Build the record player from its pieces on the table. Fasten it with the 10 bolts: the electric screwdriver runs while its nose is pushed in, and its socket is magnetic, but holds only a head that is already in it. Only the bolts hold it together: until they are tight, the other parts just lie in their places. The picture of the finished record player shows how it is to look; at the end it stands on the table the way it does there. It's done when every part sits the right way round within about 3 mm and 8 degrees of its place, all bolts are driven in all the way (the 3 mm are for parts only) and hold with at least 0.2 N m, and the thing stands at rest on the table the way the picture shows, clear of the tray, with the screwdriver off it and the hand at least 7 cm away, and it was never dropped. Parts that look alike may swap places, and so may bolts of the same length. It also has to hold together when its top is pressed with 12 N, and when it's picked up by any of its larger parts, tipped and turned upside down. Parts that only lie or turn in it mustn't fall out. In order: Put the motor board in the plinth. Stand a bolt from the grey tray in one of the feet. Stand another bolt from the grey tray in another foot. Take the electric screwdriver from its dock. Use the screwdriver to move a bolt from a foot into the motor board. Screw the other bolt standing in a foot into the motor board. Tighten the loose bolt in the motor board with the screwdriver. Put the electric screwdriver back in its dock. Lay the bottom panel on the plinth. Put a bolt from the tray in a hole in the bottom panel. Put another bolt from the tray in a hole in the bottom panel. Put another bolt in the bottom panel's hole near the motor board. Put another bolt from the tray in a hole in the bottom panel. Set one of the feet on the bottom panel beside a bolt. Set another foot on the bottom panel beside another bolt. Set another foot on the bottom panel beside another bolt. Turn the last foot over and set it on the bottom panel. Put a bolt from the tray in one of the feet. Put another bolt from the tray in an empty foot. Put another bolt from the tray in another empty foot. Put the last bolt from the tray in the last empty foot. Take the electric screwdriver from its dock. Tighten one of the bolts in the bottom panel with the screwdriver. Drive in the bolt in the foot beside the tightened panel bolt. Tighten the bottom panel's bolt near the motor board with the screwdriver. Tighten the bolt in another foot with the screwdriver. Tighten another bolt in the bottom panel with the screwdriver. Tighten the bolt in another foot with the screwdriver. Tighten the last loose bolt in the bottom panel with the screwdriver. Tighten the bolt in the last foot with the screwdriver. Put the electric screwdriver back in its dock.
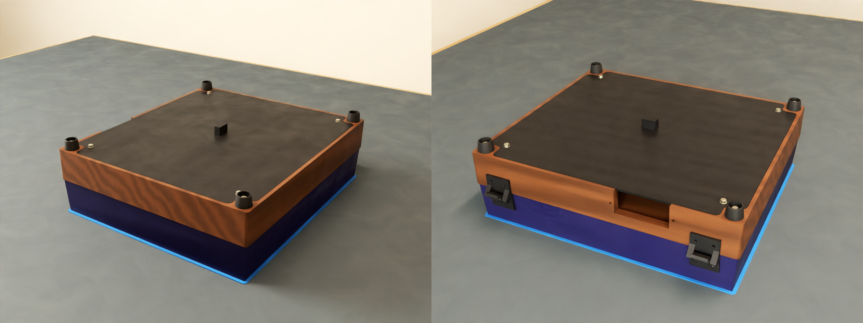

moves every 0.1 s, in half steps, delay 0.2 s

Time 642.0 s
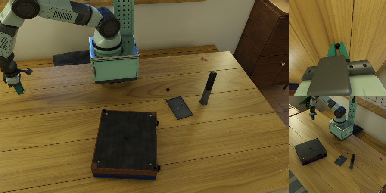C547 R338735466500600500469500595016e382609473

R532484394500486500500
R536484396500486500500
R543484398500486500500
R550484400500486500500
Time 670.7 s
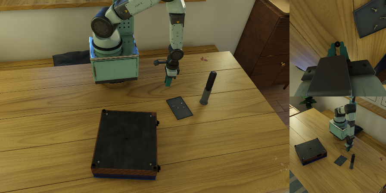C547 R540733491488599498511500401017e526595494

R498496494482452546500
R499496493480452544500
R502496493475454541500
R503494492471454539500
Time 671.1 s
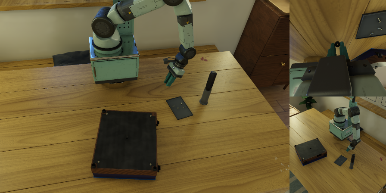C547 R540732490460589480545500411017e533602501

R505492490467452538500
R509490489465450536500
R510492491464454529500
R512496492463456525500
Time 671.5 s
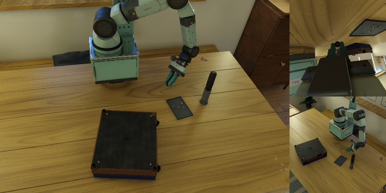C547 R541731489450569448572500430017e539613516

R510506494469464519500
R509518495477474513500
R504530496485484508500
R501536499493492504500
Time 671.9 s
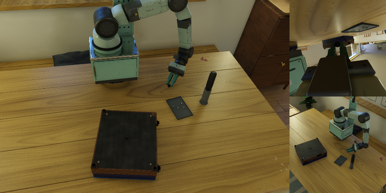C547 R543731487458546422588500453017e541625532

R499536499
R499534501
R499524501
hold
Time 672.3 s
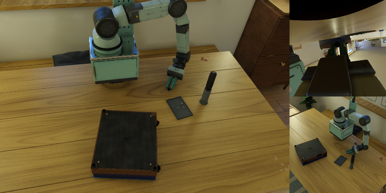C547 R543738487461540417591500458017e542635537

hold
hold
hold
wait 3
R500502500
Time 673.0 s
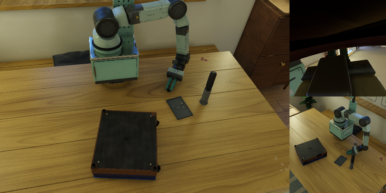C547 R543740487461541417591500458017e543638537

R501504501
R501504501
R500504500
R500504500
R500504500
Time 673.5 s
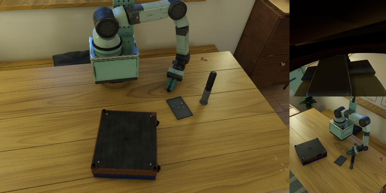C547 R543741487461541417591500458017e543638537

R501504501
R500500500
hold
hold
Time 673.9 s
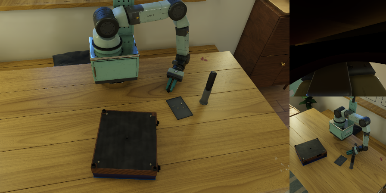C547 R543741487461540417591500458017e543639537

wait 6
R500500500500500500515
R501500501500500500509
hold
hold
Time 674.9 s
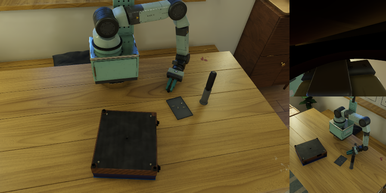C547 R543741487461541417591500458022e543639537

hold
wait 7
R500500500509500495500
R500500500520500490500
R500500497536500484500
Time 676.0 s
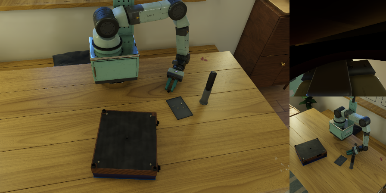C547 R543741487461541417591500458026e543639537

R499500496547498480500
R499500496555500475500
R499500496560500474500
R498502494561500473500
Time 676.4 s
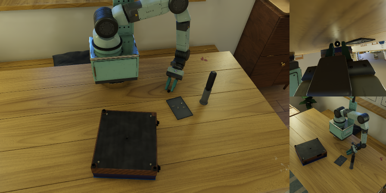C547 R543741487469566431591500459026e542626530

R498504494561500473500
R499506496561502473500
R499506499560500474500
R497508497558500475500
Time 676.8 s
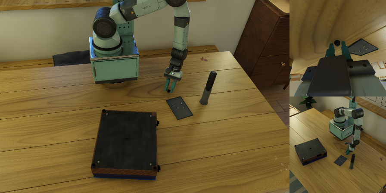C547 R543742485484593466591500458026e537609511

R499508499552500478500
R499506499541500483500
R500504500531500486500
R501504501519500491500
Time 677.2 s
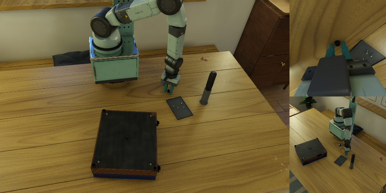C547 R543743485501600503591500458026e529604483

hold
hold
hold
hold
